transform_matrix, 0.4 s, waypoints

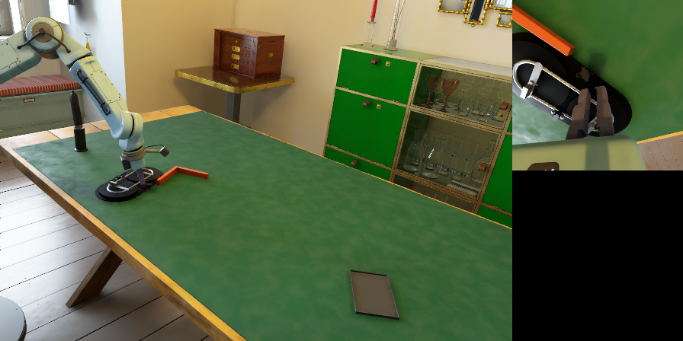R 543 -324 44, 21 -2 -98, -35 -94 -5, 11. Base. Camera -98 -1344 640, 69 59 -42, 67 -73 8
matrix: 0.913 -0.346 0.215 0.543 -0.350 -0.937 -0.024 -0.324 0.209 -0.053 -0.976 0.044; gripper: 0.011
base: 0.000 0.000 0.000

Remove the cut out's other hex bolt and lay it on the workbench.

matrix: 0.913 -0.345 0.217 0.542 -0.348 -0.937 -0.022 -0.324 0.211 -0.056 -0.976 0.021
